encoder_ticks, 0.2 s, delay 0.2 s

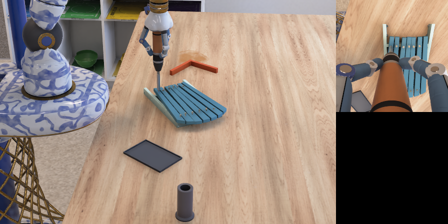R joints -27 18 11 118 0 43 37, 367 248 182, -2 6 -100, 100 0 -2, 29, tips 0 -24 146, 20 9 145, -17 12 144. Torso joints 529. Base. Camera 531 -1468 903, -7 87 -48, 100 8 0
1736,2252,2170,3391,2048,2538,2474,29,0,-24,146,20,9,145,-17,12,144,529,0,0,2048

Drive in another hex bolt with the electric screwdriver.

1736,2249,2170,3394,2049,2538,2474,14,0,-4,136,-4,-5,130,5,-3,130,529,0,0,2048
